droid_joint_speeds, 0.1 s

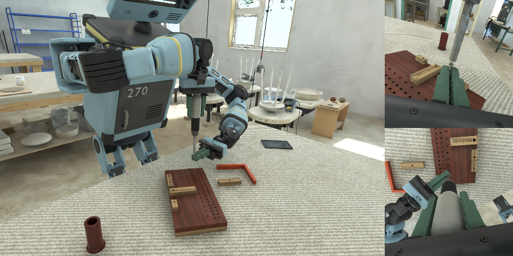R joints 115 15 -82 108 -83 97 119, 382 -1 1054, 0 0 -100, -42 -91 0, 35. L joints 67 44 -87 102 -12 29 -121, 383 9 879, 0 -100 -8, -100 0 1, 2. Torso joints 455. Base. Camera 907 -564 1303, -64 67 -37, 71 70 4

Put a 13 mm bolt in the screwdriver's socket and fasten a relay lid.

[-0.03, -0.02, -0.02, -0.01, -0.03, -0.02, 0.00, 0.99, 0.00, 0.00, 0.00, 0.00, 0.00, 0.00, 0.00, 0.95, 0.000, 0.000, 0.000, 0.00]
